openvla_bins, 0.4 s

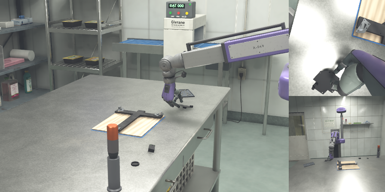R 179 38 2045, 57 50 66, -49 84 -21, 3, tips 15 32 122, 16 63 122, 6 36 87, -9 31 79, -18 32 70. Base. Camera 652, -1 -96 -28

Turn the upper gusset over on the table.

132 132 133 128 128 128 8 128 128 128 128 128 128 128 128 128 128 128 128 128 128 128 128 128 128
